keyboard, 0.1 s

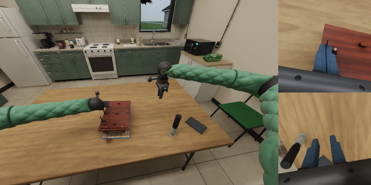R 153 446 558, 0 100 0, -16 0 99, 22. L -287 576 601, -2 70 71, 100 0 3, 0. Base. Camera 1488, 0 60 80, 100 0 0

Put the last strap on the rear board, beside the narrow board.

L> a1 f1 s1
